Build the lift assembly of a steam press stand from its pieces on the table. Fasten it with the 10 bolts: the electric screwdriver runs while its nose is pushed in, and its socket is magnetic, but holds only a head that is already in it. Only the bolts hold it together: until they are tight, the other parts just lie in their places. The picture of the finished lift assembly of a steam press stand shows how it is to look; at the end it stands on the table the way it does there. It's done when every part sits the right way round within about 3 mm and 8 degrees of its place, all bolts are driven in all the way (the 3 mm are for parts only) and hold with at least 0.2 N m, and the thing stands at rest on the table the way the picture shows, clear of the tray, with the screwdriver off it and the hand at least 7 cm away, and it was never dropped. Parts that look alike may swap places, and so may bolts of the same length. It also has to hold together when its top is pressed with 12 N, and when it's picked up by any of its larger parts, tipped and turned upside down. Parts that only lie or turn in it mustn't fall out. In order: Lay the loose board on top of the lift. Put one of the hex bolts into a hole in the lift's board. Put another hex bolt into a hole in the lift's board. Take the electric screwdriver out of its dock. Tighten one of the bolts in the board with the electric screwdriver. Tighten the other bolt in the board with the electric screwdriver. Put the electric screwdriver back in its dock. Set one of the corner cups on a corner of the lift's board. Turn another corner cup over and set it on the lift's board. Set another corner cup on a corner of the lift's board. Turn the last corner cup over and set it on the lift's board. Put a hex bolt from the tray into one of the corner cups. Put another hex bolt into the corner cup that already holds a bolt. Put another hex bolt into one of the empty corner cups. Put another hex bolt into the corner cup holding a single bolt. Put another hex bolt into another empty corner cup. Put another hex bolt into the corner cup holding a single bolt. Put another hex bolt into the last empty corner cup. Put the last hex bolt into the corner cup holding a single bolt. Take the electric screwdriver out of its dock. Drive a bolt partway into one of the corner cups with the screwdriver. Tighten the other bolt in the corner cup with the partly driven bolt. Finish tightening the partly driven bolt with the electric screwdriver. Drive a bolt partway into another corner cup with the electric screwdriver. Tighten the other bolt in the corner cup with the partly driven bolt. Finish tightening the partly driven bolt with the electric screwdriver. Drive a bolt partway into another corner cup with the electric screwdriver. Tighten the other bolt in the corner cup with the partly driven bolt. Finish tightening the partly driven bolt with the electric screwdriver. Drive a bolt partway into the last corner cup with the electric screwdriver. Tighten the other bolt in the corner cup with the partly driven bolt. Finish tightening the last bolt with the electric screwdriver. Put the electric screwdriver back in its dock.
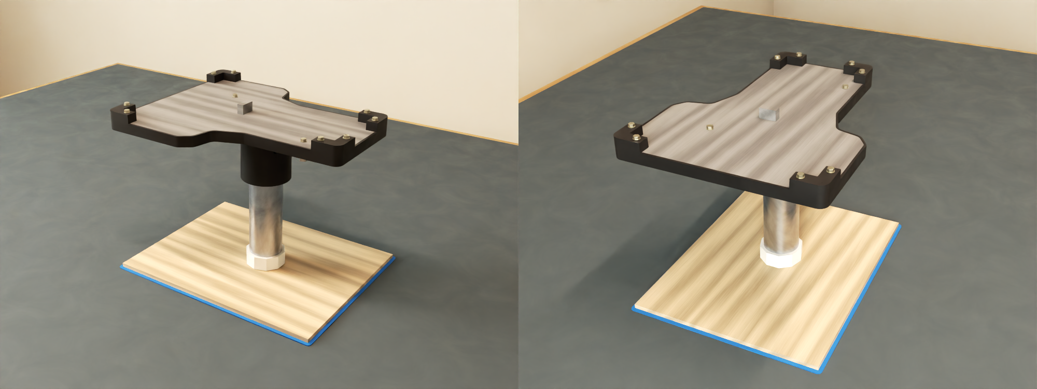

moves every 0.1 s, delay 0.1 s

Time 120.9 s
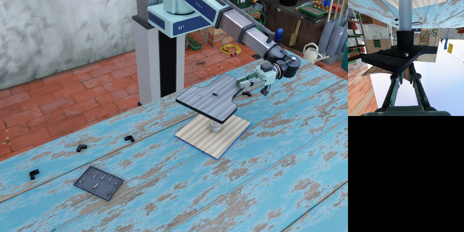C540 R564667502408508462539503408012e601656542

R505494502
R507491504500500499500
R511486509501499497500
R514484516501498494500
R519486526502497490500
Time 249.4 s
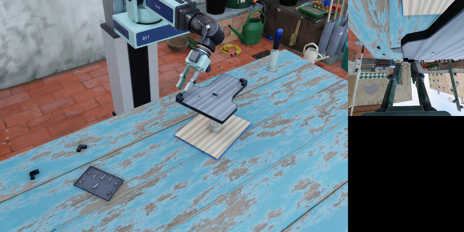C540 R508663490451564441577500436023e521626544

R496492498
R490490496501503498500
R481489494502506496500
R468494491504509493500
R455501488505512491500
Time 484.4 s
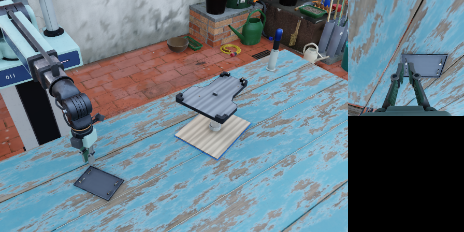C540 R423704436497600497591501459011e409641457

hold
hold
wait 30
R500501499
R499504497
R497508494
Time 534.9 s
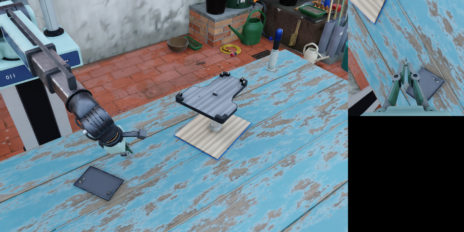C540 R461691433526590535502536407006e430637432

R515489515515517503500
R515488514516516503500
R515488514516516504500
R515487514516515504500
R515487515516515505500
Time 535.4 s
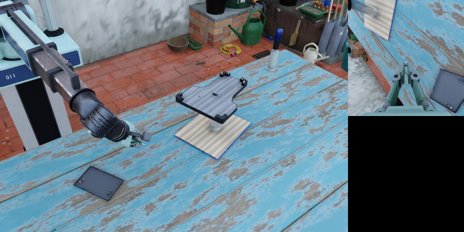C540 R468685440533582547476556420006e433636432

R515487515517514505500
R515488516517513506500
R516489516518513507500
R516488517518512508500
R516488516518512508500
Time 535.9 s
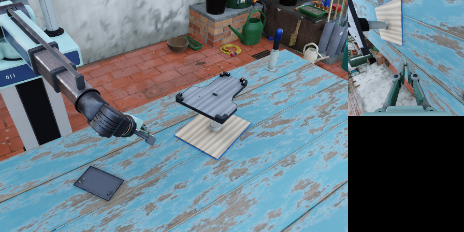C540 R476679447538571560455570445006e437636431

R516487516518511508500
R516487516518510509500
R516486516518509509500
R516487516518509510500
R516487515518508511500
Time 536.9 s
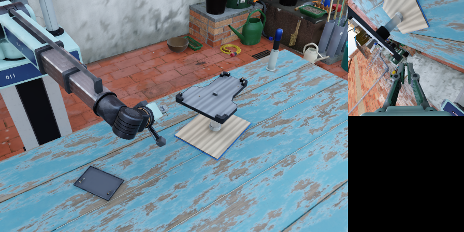C540 R490667461540543581424564504006e449640432

R515486516518503513500
R516486515518503513500
R516488516518502514500
R515489515518501515500
R514489515517499515500
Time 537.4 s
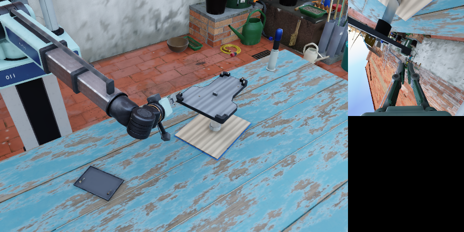C540 R498661468537527589413542523006e458642434

R514489515516499514500
R513491514515498513500
R512495512513498511500
R509501509509498509500
R506507506506499506500
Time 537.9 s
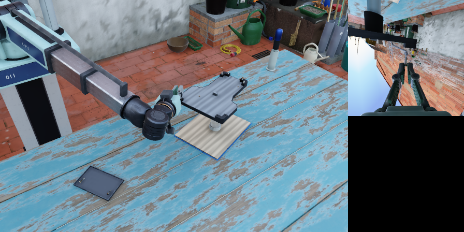C540 R504656475531511594406516529006e467646436

R502510503
R501510501
hold
R500504499
hold
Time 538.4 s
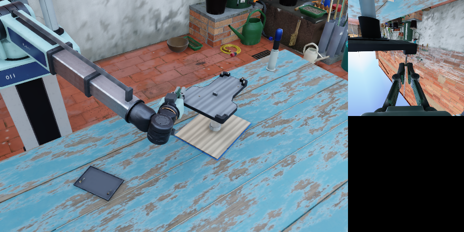C540 R506660476529508595405509529006e469651437

hold
R500500500
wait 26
R500501500
R500502500
R500503500
R500503500
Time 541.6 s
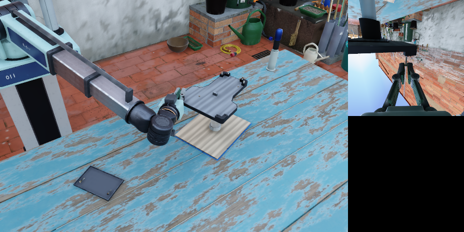C540 R506661476529508595405509529006e469652437

hold
R499502500
R499502500
R499502500
hold
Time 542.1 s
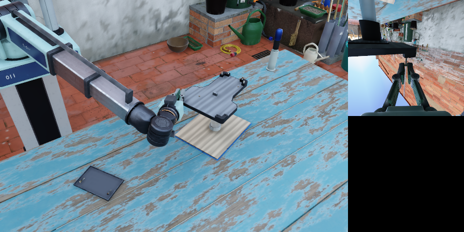C540 R505662476529508595405509529006e469653437

R500502500
hold
R499502499
hold
R499500500
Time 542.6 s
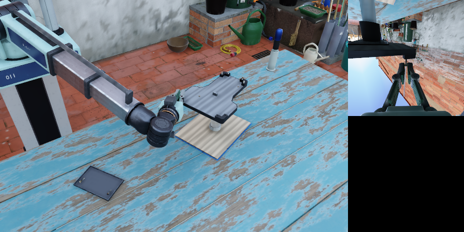C540 R505663476529508595405509529006e469653437

hold
hold
hold
hold
hold
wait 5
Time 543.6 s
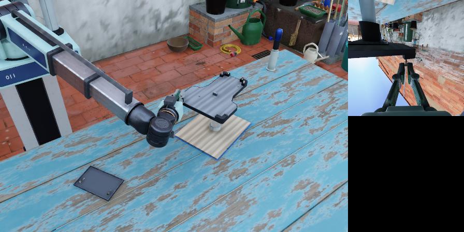C540 R505663476529508595405509529006e468653437

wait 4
R500501500
R500502500
R500503500
hold
R501502500
R500502501
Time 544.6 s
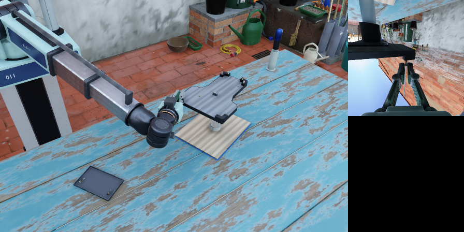C540 R505663476529508595405509529006e468654437

R500502501
hold
R500501500
hold
hold
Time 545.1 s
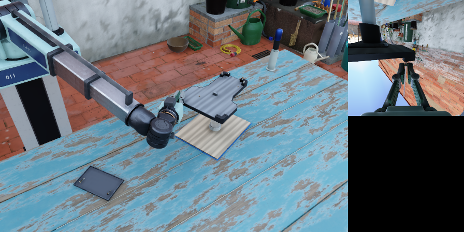C540 R505664476529508595405509529006e468655437

hold
hold
hold
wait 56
R500500500500500500514
R500500500500500500506
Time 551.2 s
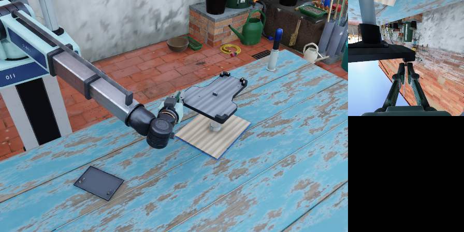C540 R505664476529508595405509529006e468655437

hold
hold
hold
hold
hold
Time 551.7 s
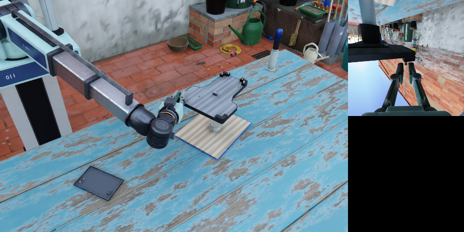C540 R505664476529508595405509529012e468655437

hold
R500499499
R500498498
R499496497
R499494495
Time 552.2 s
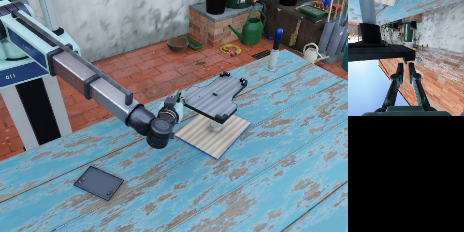C540 R505664476529508595405509529012e469654437

R498490494
R497488493498500498500
R495488493496501496500
R493492493493501493500
R491496493490501491500
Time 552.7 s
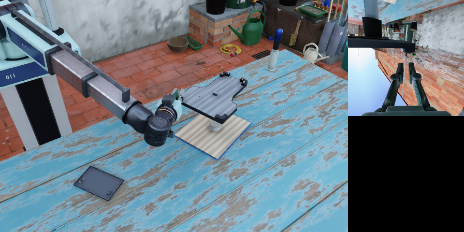C540 R504659473530510595405513529012e467650435

R489502493487501488500
R488506494484501487500
R487508493483500486500
R488508493483499486503
R488508492483498486503
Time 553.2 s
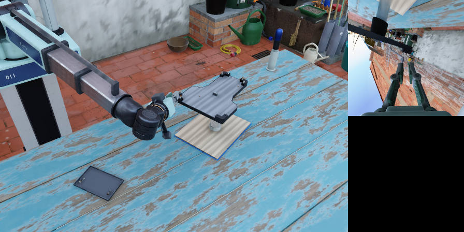C540 R498661470535525590410537524012e460644435

R488508493483497486503
R487509493482497487496
R487509493482496488500
R486508492482495488500
R486508492482494488505
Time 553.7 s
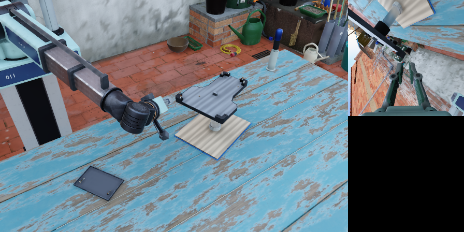C540 R492664467537541583420560506010e453639436

R486507492482494488514
R487508493483493489500
R487508492483492489500
R487509492482492490497
R487508492482491490500
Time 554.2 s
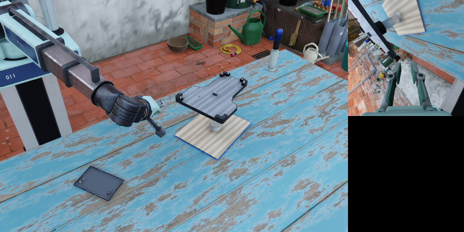C540 R486668463538556574433572480025e447634438

R487507493482490491500
R488507493483490491500
R488507493483489492500
R487507493483489492500
R487508492483488492500
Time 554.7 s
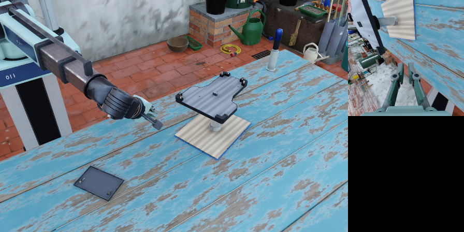C540 R480672460536570562450571450011e441631442

R487508492483487493500
R488508492483487494500
R487507493484487494500
R486507493484486495500
R486507493484485495500
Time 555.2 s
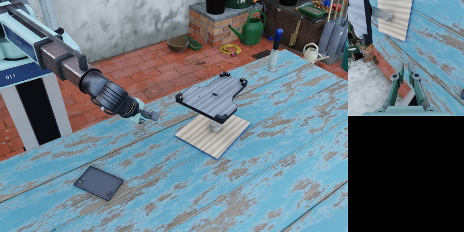C540 R474675457533580549470559425011e437628445

R487507493484485496500
R488507493485485496500
R488507493485484497500
R488508493485484497500
R488508493485484498500
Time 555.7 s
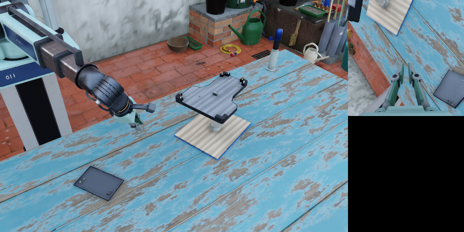C540 R468679454528589536495539408011e434627449

R487507493486483499500
R485508491486483499500
R481509490486483500500
R476512488486483501500
R472514485486483502500
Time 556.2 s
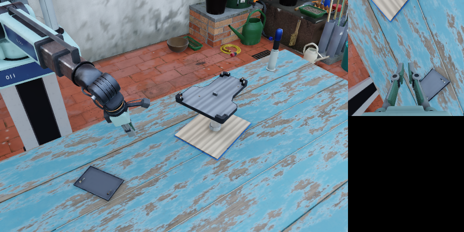C540 R460683450522595522521518404011e430627454

R469516483487482503500
R468518482488482504500
R468520483488482505500
R468520482489482506500
R467519482489482506500
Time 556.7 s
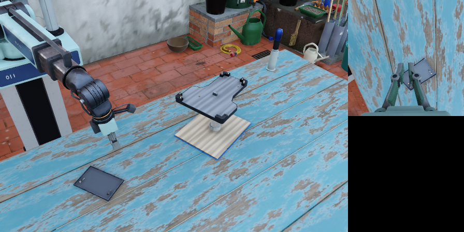C540 R446691442512599508547501412011e422631455

R466518482490481507500
R466517482491481508500
R466517482492481508500
R468517483493482508500
R470516485494483508500
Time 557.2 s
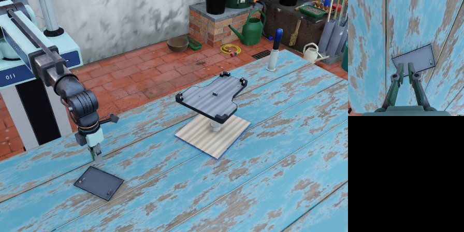C540 R430699433501600496571496430011e414638454

R474514486495485508500
R481510489496488507500
R487506493497492505500
R492503496
R496501498499498501500
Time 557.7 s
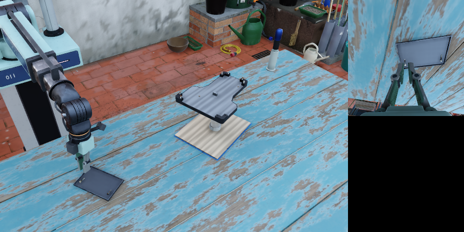C540 R421704428492599489584500446011e410643453

hold
hold
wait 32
R499502498499500501500
R496505495498499502500
R494509491496499502500
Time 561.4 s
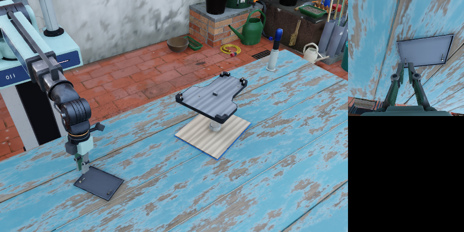C540 R420705427491599488585501447011e409643453

R491513488494499503500
R491516487493498504500
R492517489495498504500
R495514492496499502500
R497511497
